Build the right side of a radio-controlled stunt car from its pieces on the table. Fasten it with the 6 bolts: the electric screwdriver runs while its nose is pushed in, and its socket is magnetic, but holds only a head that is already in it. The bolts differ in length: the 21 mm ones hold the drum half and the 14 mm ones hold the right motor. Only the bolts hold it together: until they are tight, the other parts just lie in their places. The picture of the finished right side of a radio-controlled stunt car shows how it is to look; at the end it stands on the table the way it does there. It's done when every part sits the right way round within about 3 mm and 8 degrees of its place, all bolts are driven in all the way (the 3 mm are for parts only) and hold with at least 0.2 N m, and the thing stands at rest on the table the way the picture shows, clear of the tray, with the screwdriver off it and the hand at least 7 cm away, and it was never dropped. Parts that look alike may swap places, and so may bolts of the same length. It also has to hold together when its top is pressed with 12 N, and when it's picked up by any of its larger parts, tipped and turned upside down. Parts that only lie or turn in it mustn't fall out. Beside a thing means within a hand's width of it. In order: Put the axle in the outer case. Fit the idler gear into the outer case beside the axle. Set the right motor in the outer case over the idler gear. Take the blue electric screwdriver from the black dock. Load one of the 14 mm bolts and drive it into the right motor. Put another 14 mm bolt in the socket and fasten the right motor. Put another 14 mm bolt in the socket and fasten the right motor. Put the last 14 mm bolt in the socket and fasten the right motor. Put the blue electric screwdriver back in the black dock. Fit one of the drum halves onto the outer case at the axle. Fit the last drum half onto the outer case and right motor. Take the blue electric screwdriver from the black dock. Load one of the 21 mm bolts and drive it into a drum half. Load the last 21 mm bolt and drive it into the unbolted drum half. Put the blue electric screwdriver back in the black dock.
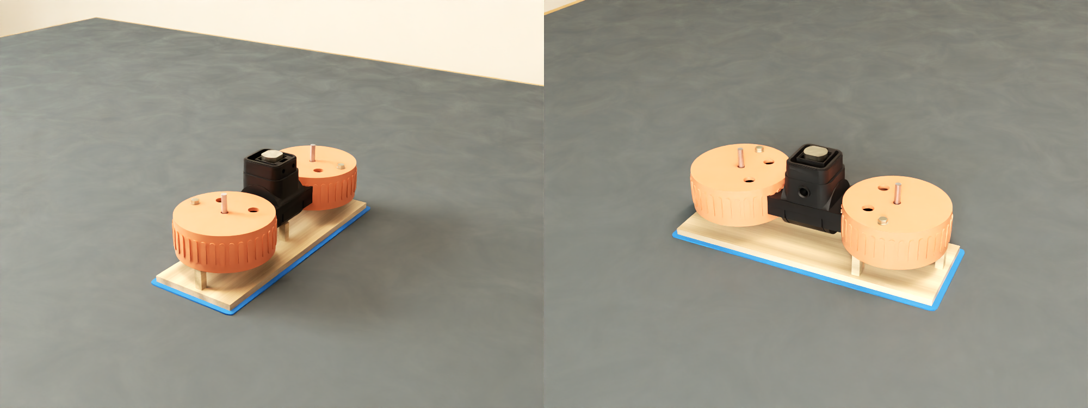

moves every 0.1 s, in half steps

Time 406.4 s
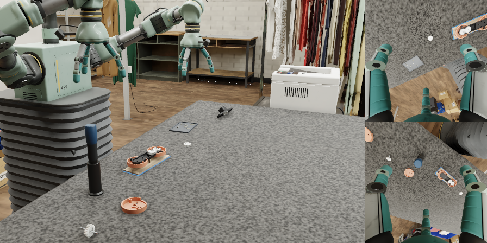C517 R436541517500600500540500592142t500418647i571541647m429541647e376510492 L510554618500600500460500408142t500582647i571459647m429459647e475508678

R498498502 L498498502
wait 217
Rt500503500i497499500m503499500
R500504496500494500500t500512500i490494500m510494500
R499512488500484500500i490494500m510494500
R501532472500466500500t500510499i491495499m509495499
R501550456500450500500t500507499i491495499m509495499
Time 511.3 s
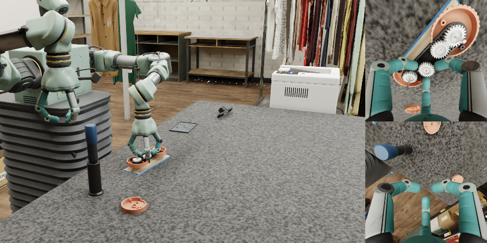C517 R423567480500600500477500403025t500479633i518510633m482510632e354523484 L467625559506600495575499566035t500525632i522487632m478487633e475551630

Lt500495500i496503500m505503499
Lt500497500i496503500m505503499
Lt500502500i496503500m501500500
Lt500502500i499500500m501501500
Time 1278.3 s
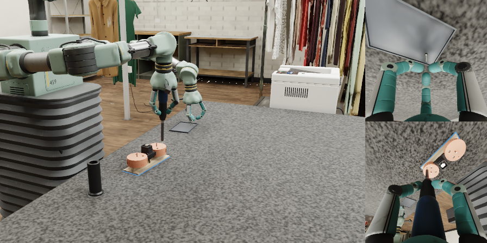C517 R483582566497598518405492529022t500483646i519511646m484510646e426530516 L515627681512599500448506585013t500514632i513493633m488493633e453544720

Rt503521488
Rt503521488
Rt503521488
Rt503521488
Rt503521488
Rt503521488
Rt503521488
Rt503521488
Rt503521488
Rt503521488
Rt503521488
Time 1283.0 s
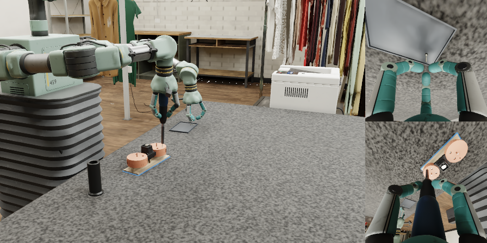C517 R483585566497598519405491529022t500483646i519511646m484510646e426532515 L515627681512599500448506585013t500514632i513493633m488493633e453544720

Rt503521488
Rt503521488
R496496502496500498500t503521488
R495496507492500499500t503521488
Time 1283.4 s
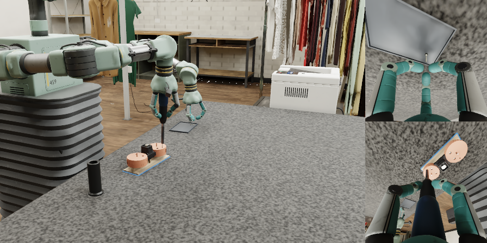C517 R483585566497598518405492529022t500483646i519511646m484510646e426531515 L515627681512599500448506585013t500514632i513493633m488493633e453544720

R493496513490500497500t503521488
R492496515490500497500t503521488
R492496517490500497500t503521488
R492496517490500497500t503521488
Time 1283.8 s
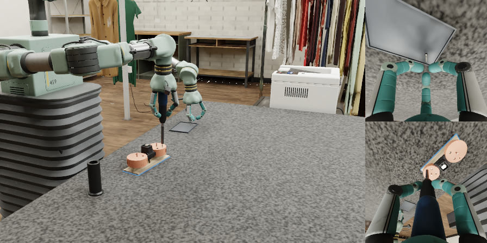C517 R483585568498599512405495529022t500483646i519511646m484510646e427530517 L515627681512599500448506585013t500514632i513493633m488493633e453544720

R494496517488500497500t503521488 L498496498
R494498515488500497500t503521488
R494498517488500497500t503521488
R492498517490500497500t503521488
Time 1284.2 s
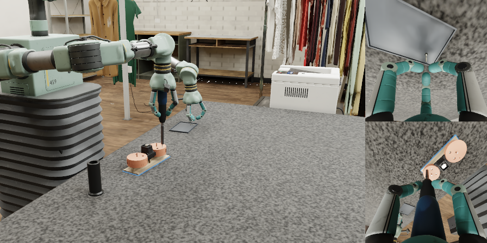C517 R482586571499600506404498529022t500483646i519511646m484510646e428528521 L515627681512599500448506585013t500514632i513493633m488493633e453544720

R492498515490500497500t503521488
R492498515490500497500t503521488
R492500515490500497500t503521488m530486478
R493500513490500497500t503521488
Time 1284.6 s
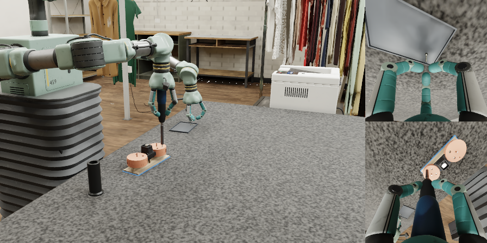C517 R482586573501600501405501530022t500483646i519511646m484510646e429527523 L515627681512599500448506585013t500514632i513493633m488493633e453544720

R497502508t503521488
R496502504t503521488
R496502502t503521488
R496504500t503521488
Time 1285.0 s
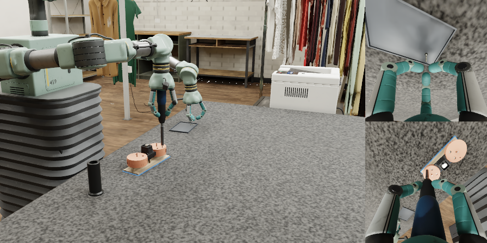C517 R482587574501600498405502530022t500483646i519511646m484510646e430527525 L515627681512599500448506585013t500514632i513493633m488493633e453544720

R494504499t503521488
R496504498t503521488
R496504496t503521488
R498504498t503521488
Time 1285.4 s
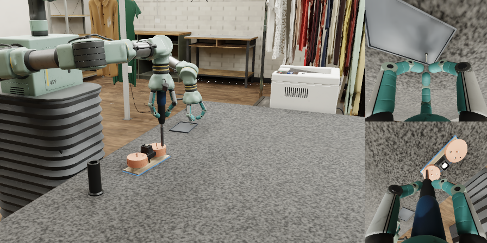C517 R482588574502600498404502530022t500483646i519511646m484510646e430528525 L515627681512599500448506585013t500514632i513493633m488493633e453544720

Rt503521488
R498502498t503521488
Rt503521488i467482476
R496498498t503521488i467482477
Rt503521488i467482476
Rt503521488
Rt503521488
Rt503521488i466481476
Rt503521488
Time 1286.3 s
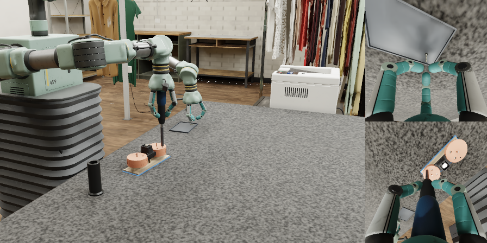C517 R482588574502600498404502530022t500483646i519511646m484510646e430528525 L515627681512599500448506585013t500514632i513493633m488493633e453544720

Rt503521488
Rt503521488i467482476
Rt503521488e496442519
Rt503521488
R498498498500500500500t503521488i466482475
Rt503521488
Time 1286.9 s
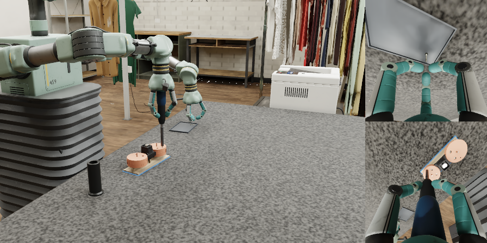C517 R482588574502600498404502529022t500483646i519511646m484510646e429520526 L515627681512599500448506585013t500514632i513493633m488493633e453544720

Rt503521488i467482476
Rt503521488
Rt503521488
Rt503521488i466482476
Rt503521488
Rt503521488
Rt503521488
Rt503521488
Rt503521488
Rt503521488
Rt503521488
Rt503521488
Rt503521488
Rt503521488
Rt503521488
Rt503521488
Rt503521488
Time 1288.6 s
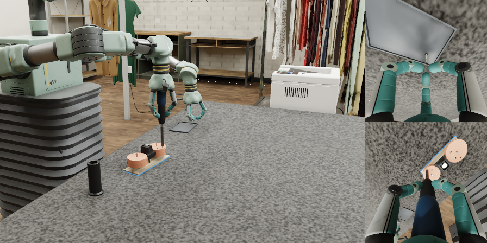C517 R482588574501600499404502529022t500483646i519511646m484510646e429520527 L515627681512599500448506585013t500514632i513493633m488493633e453544720

Rt503521488
Rt503521488
Rt503521488
Rt503521488
Rt503521488
Rt503521488
Rt503521488
Rt503521488
Rt503521488
Rt503521488
Rt503521488
R498506498t503521488
R498512498t503521488
R498518498t503521488
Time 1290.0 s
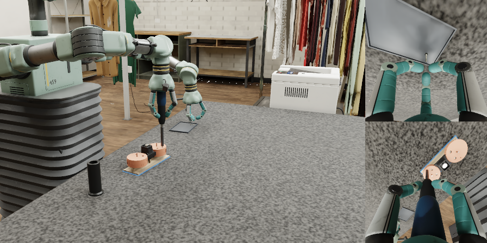C517 R482588574501600499404502529022t500483646i519511646m484510646e429520527 L515627681512599500448506585013t500514632i513493633m488493633e453544720

R496520498t503521488i467482477
R496522498t503521488
R496526498t503521488i468483478m530485478
R498532498t503521488
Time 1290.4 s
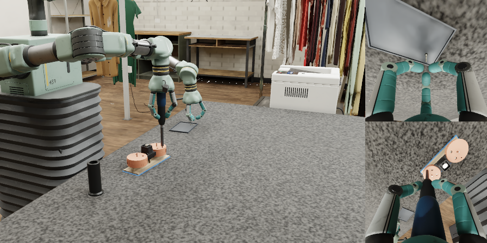C517 R482589574502600499404502529022t500484646i519511646m484510645e429521527 L515627681512599500448507585013t500514632i513493633m488493633e453544720

R498534498t500525485i468481477m529482479
R498536496
R498538496t500524485
hold
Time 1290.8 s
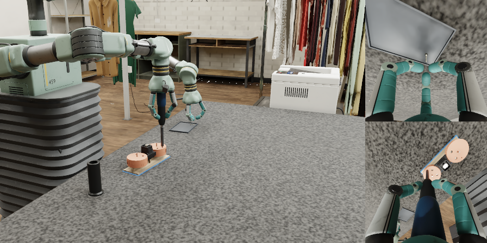C517 R482589574502600498405502530022t500484646i519511646m484510645e430521527 L514627681512599500448507585013t500514632i513493633m488493633e453544719

R498538496
hold
R496540496
hold
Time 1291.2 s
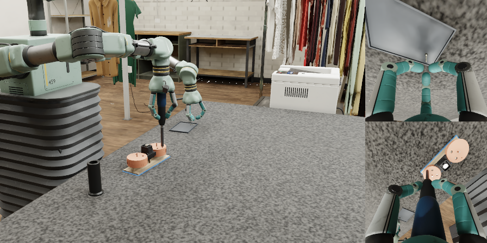C517 R482589574502600498405502530022t500484646i519511646m484510645e430521527 L514627681512599500448507585013t500514632i513493633m488493633e453544719

hold
hold
hold
hold
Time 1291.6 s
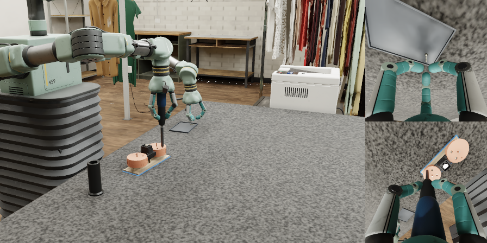C517 R482589574502600498404502530022t500484646i519511646m484510645e430521527 L515627681512599500448507585013t500514632i513493633m488493633e453544719

hold
hold
R498538496
hold
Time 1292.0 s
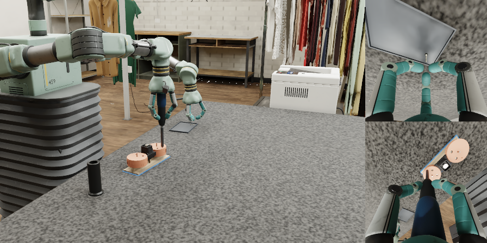C517 R482590574502600498404502530022t500484646i519511646m484510645e430521527 L515627681512599500448507585013t500514632i513493633m488493633e453544719

R498540496
hold
hold
hold
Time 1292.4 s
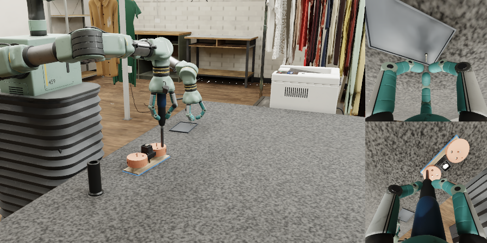C517 R482590574502600499405502530022t500484646i519511646m484510645e430522527 L515627681512599500448507585013t500514632i513493633m488493633e453544719

hold
hold
hold
hold
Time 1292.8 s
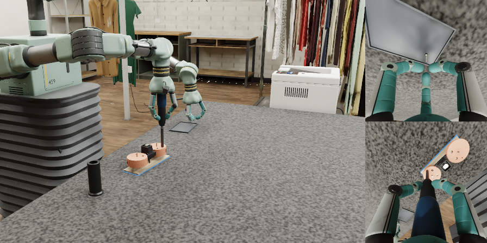C517 R482590574502600499405502530022t500484646i519511646m484510645e430522527 L515627681512599500448507585013t500514632i513493633m488493633e453544719

R496538496
hold
R496540496
hold
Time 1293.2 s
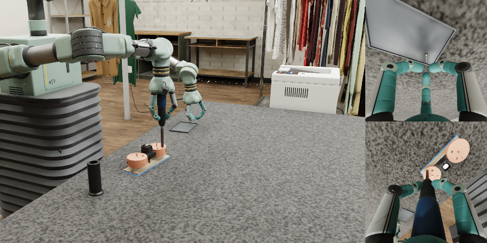C517 R482590574502600499404502530022t500484646i519511646m484510645e430522527 L515627681512599500448507585013t500514632i513493633m488493633e453544719

hold
hold
hold
hold
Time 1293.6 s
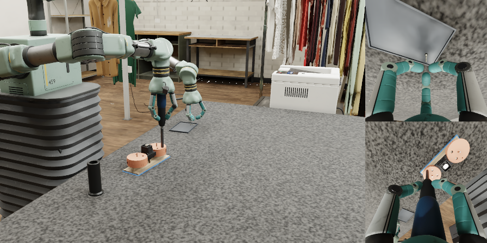C517 R482590574502600499404502530022t500484646i519511646m484510645e430522527 L515627681512599500448507585013t500514632i513493633m488493633e453544719

hold
hold
hold
R498540498
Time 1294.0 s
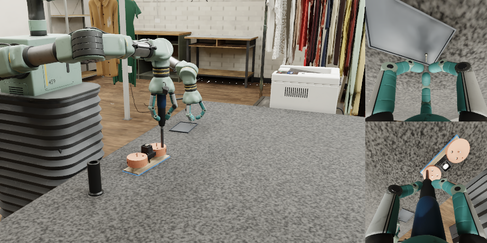C517 R482590574502600499404502530022t500484646i519511646m484510645e430522527 L515627681512599500448507585013t500514632i513493633m488493633e453544719

hold
hold
R496538496
hold
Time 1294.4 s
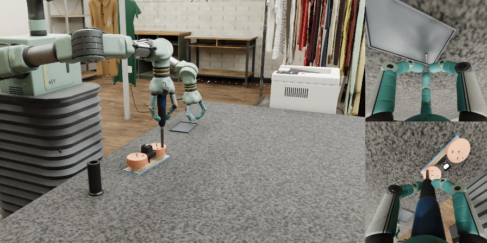C517 R482591574502600499404502529022t500484646i520509646m485511645e430522527 L514626681512599500448507585013t500514632i513493633m488493633e453544719

hold
R496540496
hold
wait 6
Re503500510
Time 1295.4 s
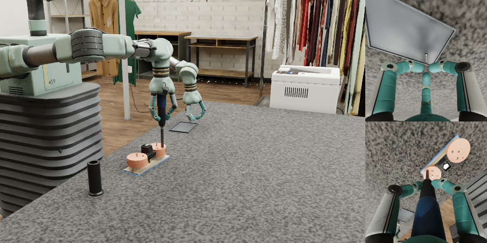C517 R482591574502600499404502530022t500484646i519510646m484510645e430522527 L515627681512599500448507585013t500514632i513493633m488493633e453544719

hold
hold
R496532496
R496520496
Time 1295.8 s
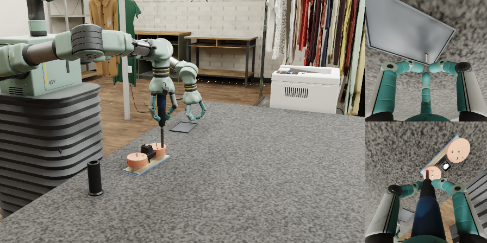C517 R482591574502600499405502530022t500484646i519510646m484510645e429519528 L515627681512599500448507585013t500514632i513493633m488493633e453544719

R496510496
R496502496
R496498496
R493494495502500498500
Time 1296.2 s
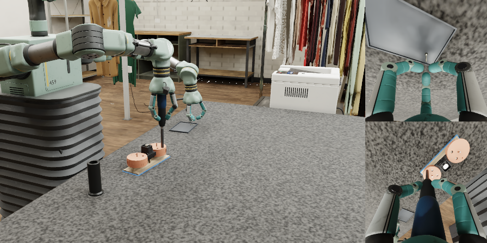C517 R482590574501600499404501529022t500484646i519510646m484510646e429518528 L515627681512599500448506585013t500514632i513493633m488493633e453544719

R490494487507500495500
R487498477517500492500
R484500468525500489500
R479500460531500486500
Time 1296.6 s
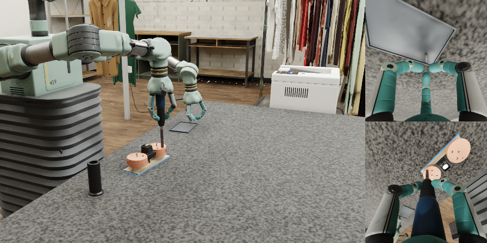C517 R481590572504600506404502530022t500484646i519510646m484510646e427519521 L515627681512599500448506585013t500514632i513493633m488493633e453544720

R479502456534500484500
R477502456536500484500
R482502464529500487500
R487500475519500492500
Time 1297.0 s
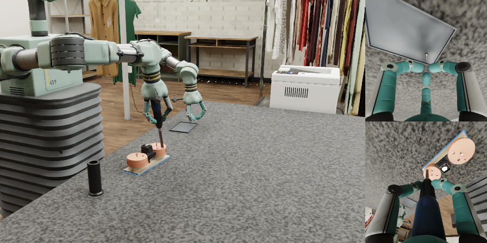C517 R478590566512597523405504530022t500483646i519510646m484510646e419525505 L515627681512599500448506585013t500514632i513493633m488493633e453544720

hold
hold
Rm530483478
hold
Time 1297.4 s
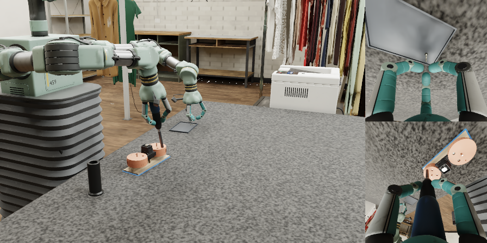C517 R478590565513595527405505530022t500484646i519510646m484510646e417527502 L515627681512599500448506585013t500514632i513493633m488493633e453544720

hold
hold
hold
hold
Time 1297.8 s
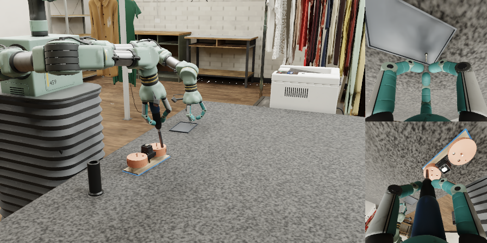C517 R478590565513595527405505530022t500484646i519510646m484510646e417527502 L515627681512599500448506585013t500514632i513493633m488493633e453544720

hold
hold
hold
hold
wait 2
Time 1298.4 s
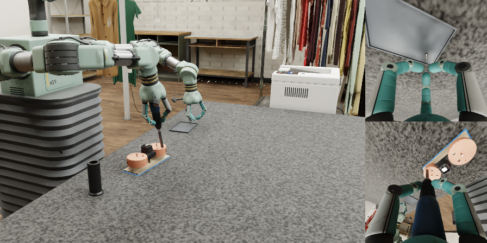C517 R478590565513595527405505530022t500484646i519510646m484510646e417527502 L515627681512599500448506585013t500514632i513493633m488493633e453544720

hold
hold
hold
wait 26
Lt500495500i496502500m504502500
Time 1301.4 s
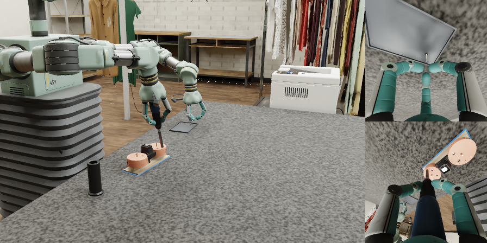C517 R478590564513595527405505530022t500484646i519510646m484510646e417527502 L515627681512599500448506585013t500514632i513493633m488493633e453544720

R496494498 L496498498500500502500
R496488498 L492500499500500504500i496502500m504503500
R496480498 L490502499501502506500t500496500i495503500m504503500
R496468500 L486504500501502508500t500496500m504503500
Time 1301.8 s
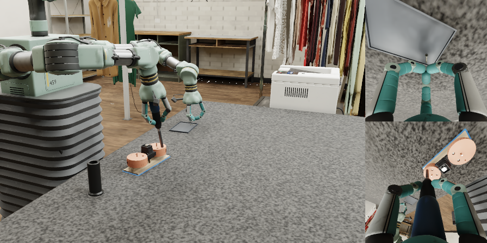C517 R478590564513595527405505530022t500484646i519510646m484510646e417527502 L514627681511599500448505585003t500509632i508495633m492495633e453544719

R498454498 L482506500501504512500t500496501i495503500m505502500
R498442498 L480510500502504514500t500499499i498501498m502501498
R498438498 L482510500500502514500t500496498i494503496m506503496
R496442498 L484508500499502512500t500495497i493504495m507504495
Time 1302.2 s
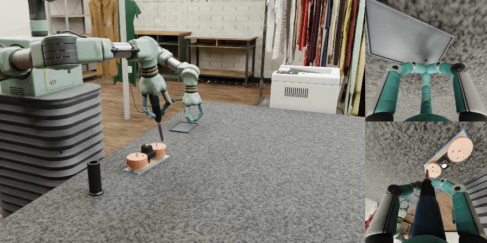C517 R478584564513595527405505530022t500484646i519510646m484510646e416523502 L512629681505600500450502586000t500508633i507496634m493496634e454545718

R498452498 L488504499t500495497
R496464498 L490502499501502506500
hold
hold
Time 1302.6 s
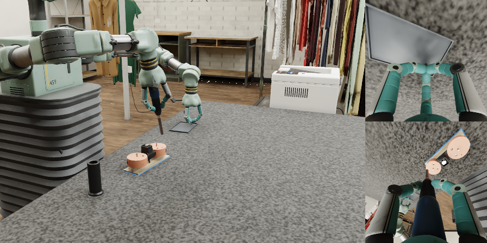C517 R478577564513595527405505530022t500484646i519510646m484510646e416519502 L510630681500600500450500587000t500507633i506496634m493497634e455545718

hold
R498494500
hold
hold
hold
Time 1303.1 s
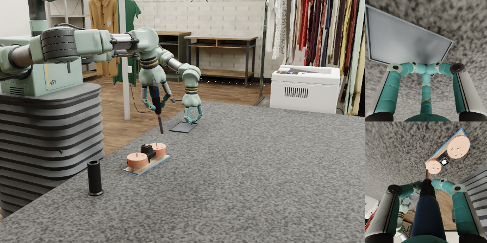C517 R478576564513595527405505530022t500484646i519510646m484510646e416519503 L510630681500600500451499587000t500507633i506496634m493497634e455545717

R496496498 L498498500
L498502500
L498506500
L498508500
L498506498
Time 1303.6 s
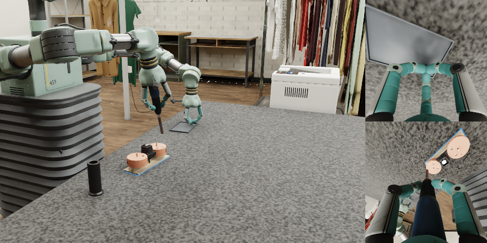C517 R478576564513595527405505530022t500484646i519510646m484510646e416519503 L510631681500600500451500587000t500507633i506496634m493497634e455546717

L498504498
hold
L496500498
L496496500
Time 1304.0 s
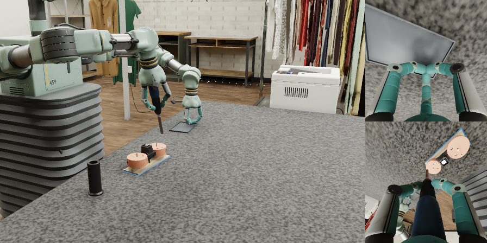C517 R478576564513595527405505530022t500484646i519510646m484510646e416519503 L510632681500600500451500587000t500507633i506496634m493497634e455546717

hold
L498494500
hold
hold
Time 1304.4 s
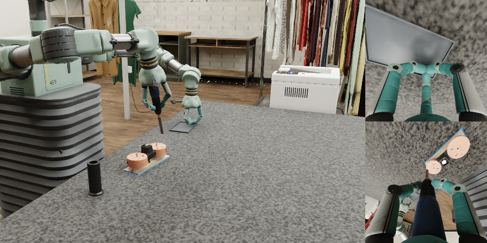C517 R478576564513595527405505530022t500484646i519510646m484510646e416519503 L510632681500600500451499587000t500507633i506496634m493497634e455546717

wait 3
L496498498
hold
L492498499
L490498499
L488498499
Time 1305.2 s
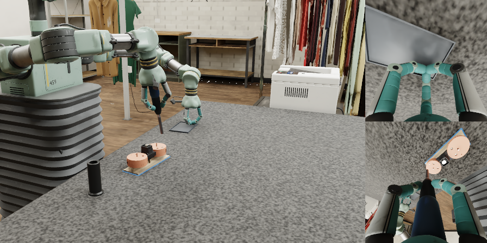C517 R478576564513595527405505530022t500484646i519510646m484510646e416519503 L510632681500600500450500587000t500507633i506496634m493497634e455546717

L486498500
L484500500
L482498500
L482498500
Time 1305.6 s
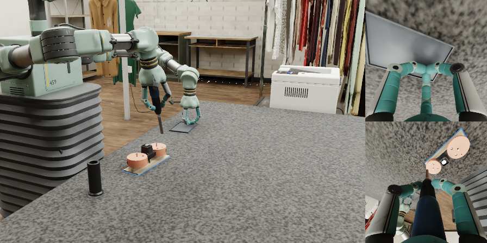C517 R478576564513595527405505530022t500484646i519510646m484510646e416519503 L508632681500600500450500587000t500507633i506496634m493497634e454546718

L482498498
L482498498
L484498500
L486498500
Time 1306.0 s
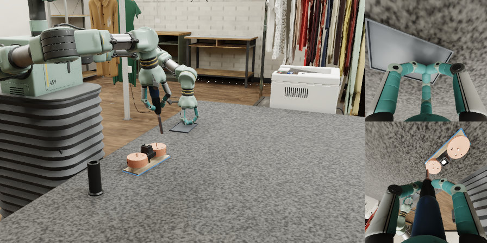C517 R478576564513595527405505530022t500484646i519510646m484510646e416519503 L506632681500600500451500587000t500507633i506496634m493497634e453546720

hold
hold
hold
hold
